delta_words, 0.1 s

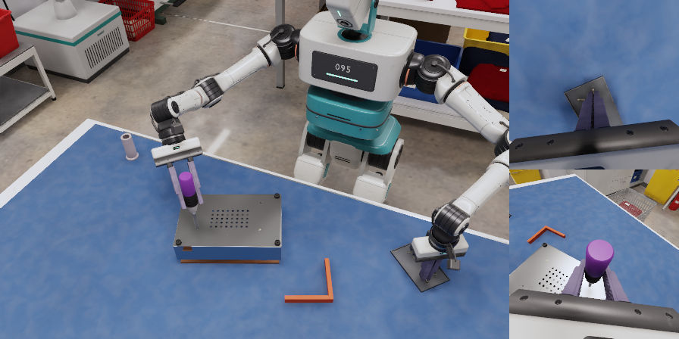R -212 887 789, 25 70 -67, -94 1 -34, 36. L 428 1096 675, 0 100 4, -99 0 -12, 2. Base. Camera 1111, -3 70 72, 100 5 0

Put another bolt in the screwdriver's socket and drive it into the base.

R down 5 tipaway 0 close 36 L right 1 down 2 tipaway 0 close 2 B500500500
